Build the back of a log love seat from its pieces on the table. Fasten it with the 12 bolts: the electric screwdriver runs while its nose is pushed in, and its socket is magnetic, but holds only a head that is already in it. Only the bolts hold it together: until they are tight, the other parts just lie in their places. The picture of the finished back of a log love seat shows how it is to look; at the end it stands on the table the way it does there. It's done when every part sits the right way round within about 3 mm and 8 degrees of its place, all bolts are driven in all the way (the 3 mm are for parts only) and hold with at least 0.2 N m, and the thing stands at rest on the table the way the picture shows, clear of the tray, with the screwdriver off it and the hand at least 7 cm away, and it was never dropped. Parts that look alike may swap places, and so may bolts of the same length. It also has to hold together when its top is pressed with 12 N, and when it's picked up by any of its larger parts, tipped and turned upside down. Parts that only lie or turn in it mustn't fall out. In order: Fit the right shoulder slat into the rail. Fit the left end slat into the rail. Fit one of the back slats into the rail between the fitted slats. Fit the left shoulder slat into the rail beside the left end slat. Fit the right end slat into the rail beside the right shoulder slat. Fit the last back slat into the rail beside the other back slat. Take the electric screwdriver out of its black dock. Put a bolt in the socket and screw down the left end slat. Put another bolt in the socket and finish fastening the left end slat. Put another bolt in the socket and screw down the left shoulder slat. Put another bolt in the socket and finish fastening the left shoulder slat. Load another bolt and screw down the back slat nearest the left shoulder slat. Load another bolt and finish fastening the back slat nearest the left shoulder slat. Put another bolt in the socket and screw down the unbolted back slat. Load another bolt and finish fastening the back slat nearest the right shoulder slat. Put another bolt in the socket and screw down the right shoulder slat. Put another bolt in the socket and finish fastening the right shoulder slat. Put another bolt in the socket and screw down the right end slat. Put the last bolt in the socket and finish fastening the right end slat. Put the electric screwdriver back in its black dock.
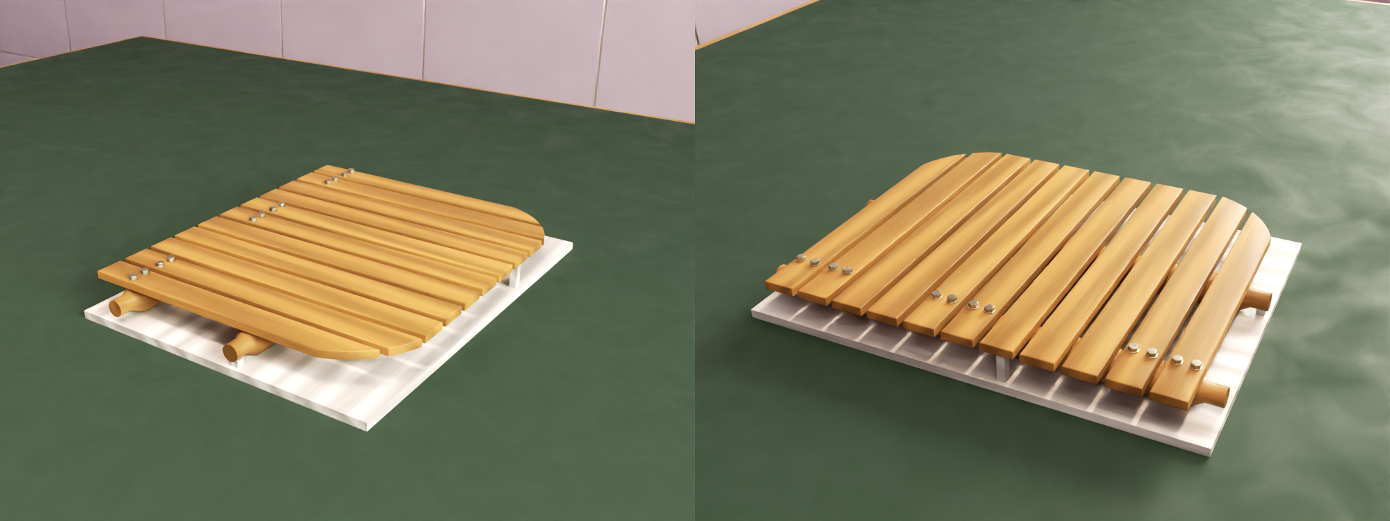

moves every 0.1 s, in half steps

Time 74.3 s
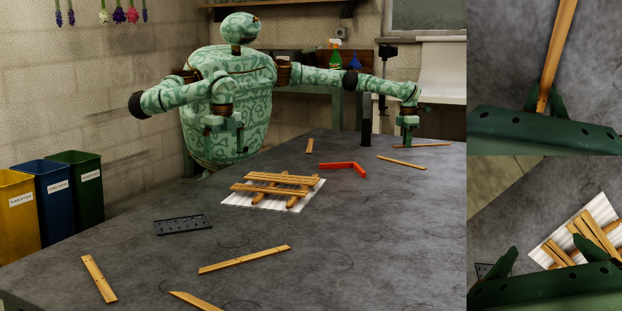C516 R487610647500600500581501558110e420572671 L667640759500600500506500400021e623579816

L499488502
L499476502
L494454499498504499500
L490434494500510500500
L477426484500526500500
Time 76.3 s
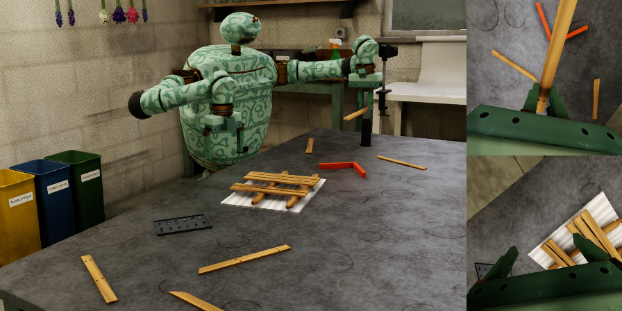C516 R487610647500600500581501558110e420572671 L612591714504600500423503563021e617561784

L424454439502588497500e462454437
L426452440501588498500
L426452440503590499500e451462436
L430456442504588498500e447456440
L436458447502580497500
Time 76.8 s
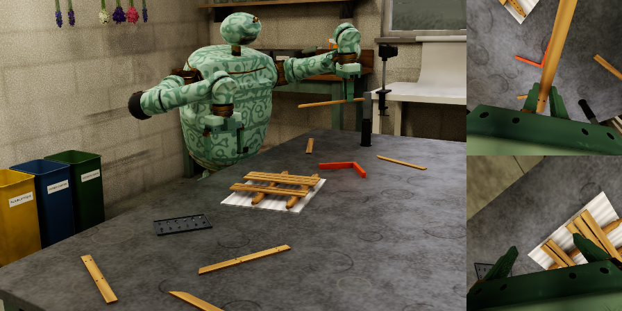C516 R487611647499600500581501558110e420572671 L594580698505600499491501600021e605550767

L445464460501568498500e453472457
L459476470501550498500
L474484481501532498500
L487492490500516500500
hold
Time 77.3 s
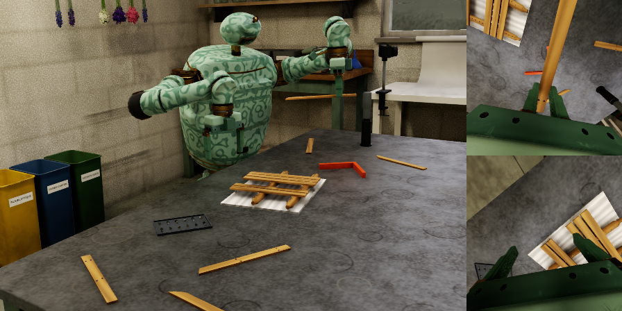C516 R487610647500600500581501558110e420572671 L586575692506600499525500597021e596546759

L499500502
hold
hold
B501499498
B503493492
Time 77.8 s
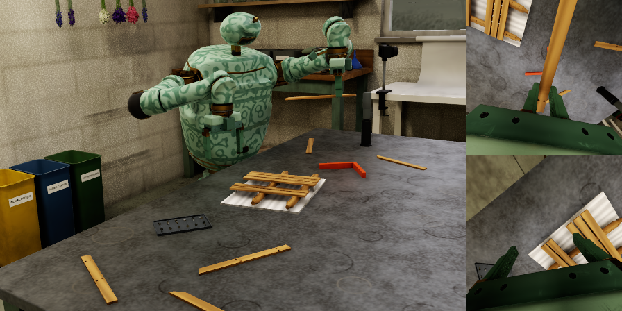C516 R486610646499600500582501558110e420572671 L585575691505600498525500597021e596546758

B507483482
B511474472
B514468465
B515466462
B514468464
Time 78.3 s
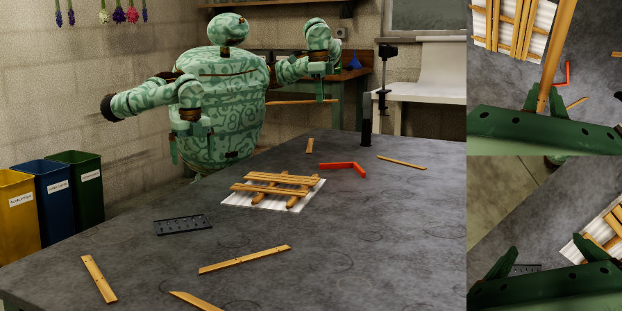C516 R459611633500600500587500548110e399572665 L563575666505600498535500594021e583546735

B512473470
B509480478
hold
hold
hold
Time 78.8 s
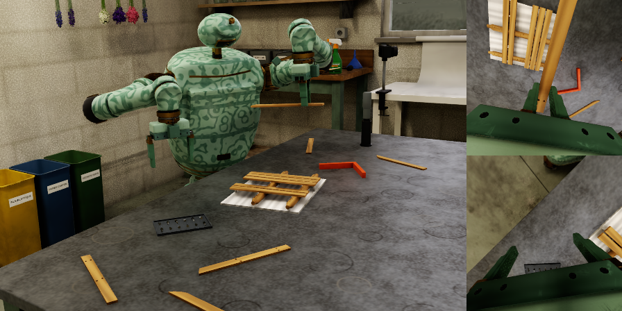C516 R447610628500600500590500544110e386572663 L553575656505600498540500592021e573546720

hold
hold
hold
hold
hold
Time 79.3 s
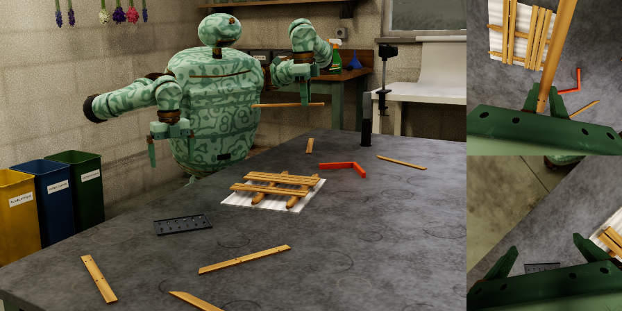C516 R447610628500600500590501544110e386572663 L553575656505600498540500592021e574546720

hold
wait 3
L499508502
L499520502
L501542503
L500562500
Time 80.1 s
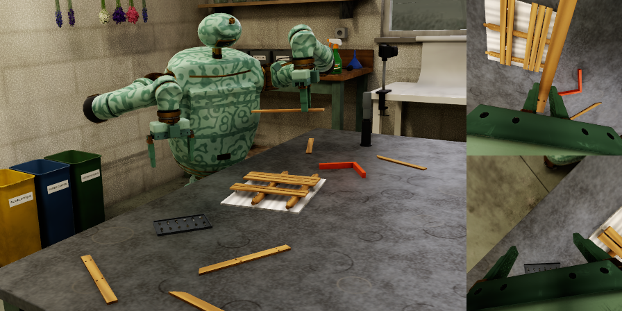C516 R447610628500600500590500544110e386572663 L553582656505600498540500592020e575549721

L500586500
L499598502
L500604504
L501604507
L502594505
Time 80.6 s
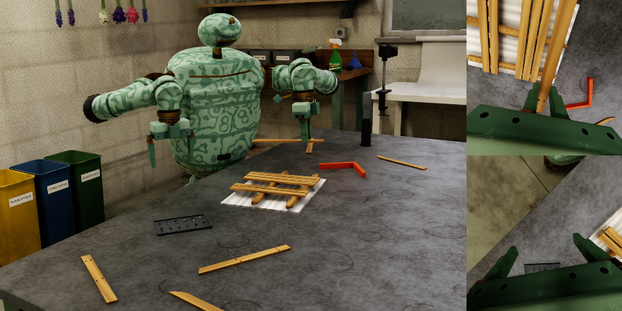C516 R447610628500600500590500544110e386572663 L553608657505600498540500592020e580567721

L502582504e503568506
L500558500
L500538500
L500514500498500499500
hold
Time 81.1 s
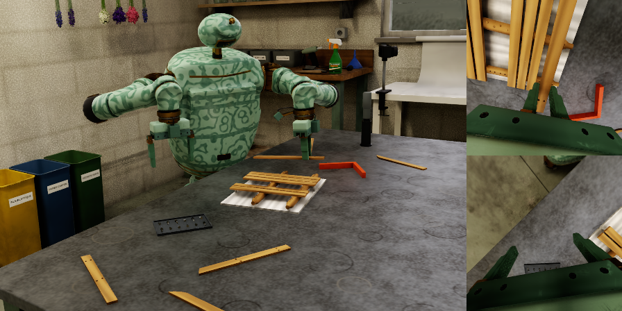C516 R447610628500600500590500544110e386572663 L553619657505600497540500592021e580578722

L499498502
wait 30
L499500502
L499506502
L497514501
L496526500
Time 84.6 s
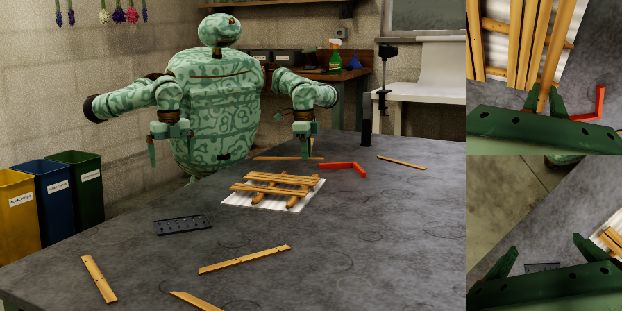C516 R447610628500600500590501544110e386572663 L553621657506600497540500592020e580579722

L494534499498500499500
L494538499
L494534499
L496528500
L497522501
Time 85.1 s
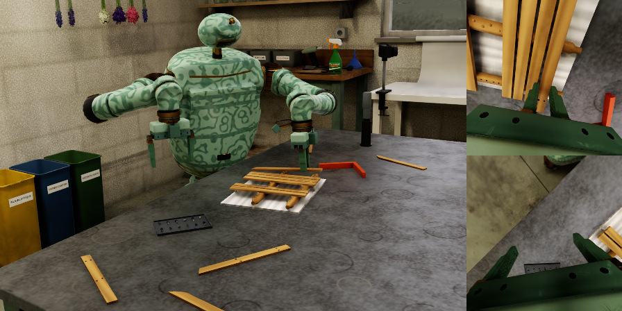C516 R447610628500600500590500544110e386572663 L551630656506600497540501592020e578585723

L499516502499502497500
L501510503
L502506501500500500500
hold
L500500500
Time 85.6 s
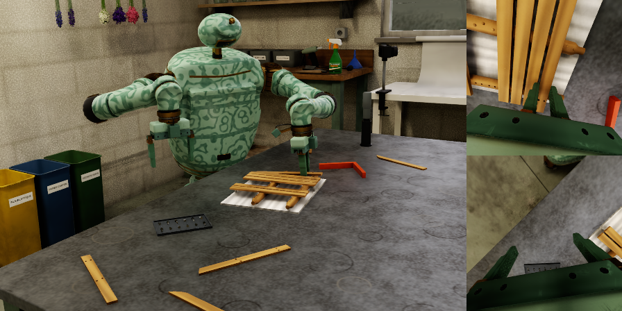C516 R447610628500600500590500544110e386572663 L552632656506600497541500591020e578587723

hold
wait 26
L499498502500500500514
hold
L499500502500500500495
hold
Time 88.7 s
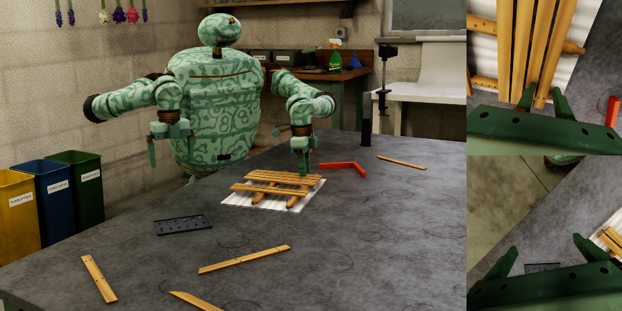C516 R447610628500600500590500544110e386572663 L552632656506600497541500591034e578587723

hold
L500498500
hold
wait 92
L499492502
L501482503500500500503
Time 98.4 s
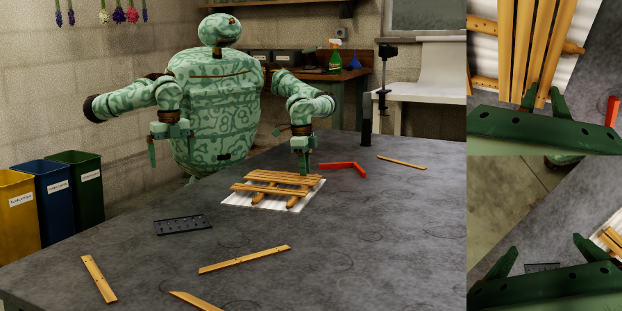C516 R447610628500600500590500544110e386572663 L551632656506600497541500591028e578587723

L504462505
L512446507498502499505
L528442511498504499500
L548456520498508499503
L570476526498512499500
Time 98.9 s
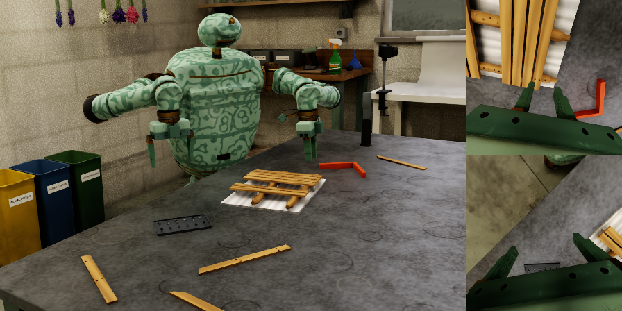C516 R447610628500600500590500544110e386572663 L559620659507600495544502590038e583580725

L588492531498514499504
L597502536499514497500
L597504539498516496500
L596504538498516496500
L597504539498516496500e533522555
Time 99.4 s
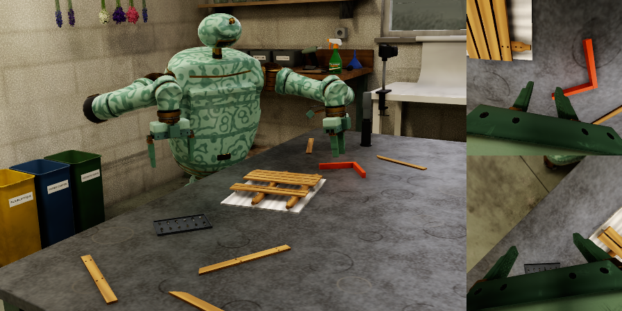C516 R447610628500600500590500544110e386572663 L584621668508599492557502582042e595583739

L598502537499516497500
L598500537498516496505
L597500536498516496500
L597502536498516496497
L598504537498516496500
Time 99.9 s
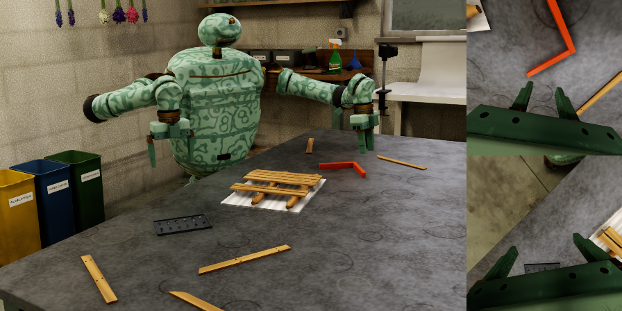C516 R447610628500600500590500544110e386572663 L610621677509599488568502573044e602586752

L596504541498514496500
L598502542498514496500
L597504539498516496500
L598504537498516496500
L596502538497516494500
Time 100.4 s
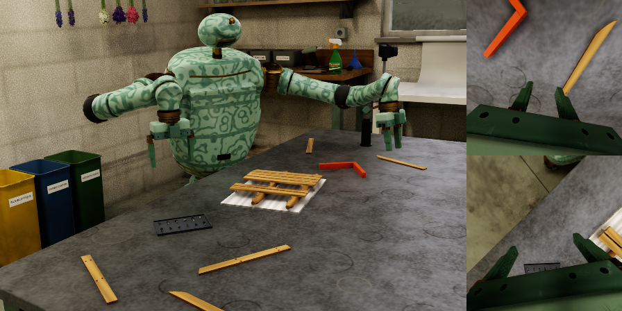C516 R447610628500600500590500544110e386572663 L635623687510598485578502563044e605587761

L589500537497514494500
L578500533498512496500
L558502524498510496500
L537502512
L519502506499502497500
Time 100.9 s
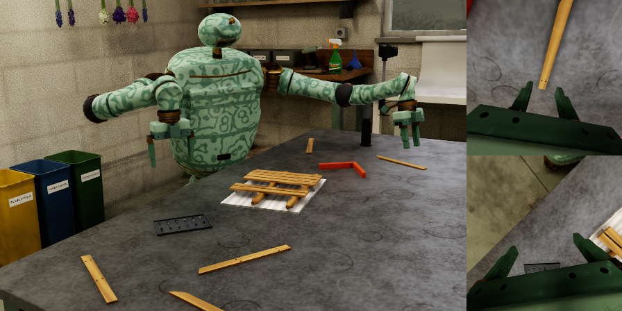C516 R447610628500600500590501544110e386572663 L651623693511598482583501556044e606586762

hold
hold
hold
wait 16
L500498500500500500495
L500504500
